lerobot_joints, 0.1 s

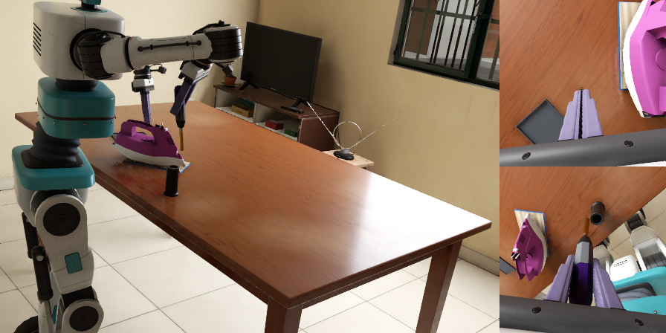R joints 105 31 -99 109 -60 71 114, 345 -20 278, -23 31 -92, -68 -73 -8, 29. L joints 92 85 -114 95 -78 60 -27, 403 458 101, 11 -22 -97, -53 -84 13, 2. Torso joints 406. Base. Camera -276 -1712 726, 44 84 -32, 89 -43 12
{"right_j1.pos": 105.4, "right_j2.pos": 31.5, "right_j3.pos": -99.2, "right_j4.pos": 109.4, "right_j5.pos": -59.6, "right_j6.pos": 70.9, "right_j7.pos": 114.3, "right_grip.pos": 23, "left_j1.pos": 92.1, "left_j2.pos": 84.6, "left_j3.pos": -113.9, "left_j4.pos": 95.0, "left_j5.pos": -78.4, "left_j6.pos": 60.1, "left_j7.pos": -26.7, "left_grip.pos": 1, "t1.pos": 405.7, "forward.pos": 0.0, "left.pos": 0.0, "turn_left.pos": 0.0}

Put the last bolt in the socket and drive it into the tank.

{"right_j1.pos": 106.6, "right_j2.pos": 26.6, "right_j3.pos": -95.9, "right_j4.pos": 104.7, "right_j5.pos": -59.7, "right_j6.pos": 77.3, "right_j7.pos": 100.8, "right_grip.pos": 15, "left_j1.pos": 91.4, "left_j2.pos": 86.6, "left_j3.pos": -111.6, "left_j4.pos": 100.6, "left_j5.pos": -74.1, "left_j6.pos": 56.2, "left_j7.pos": -27.7, "left_grip.pos": 0, "t1.pos": 405.8, "forward.pos": 0.0, "left.pos": 0.0, "turn_left.pos": 0.0}
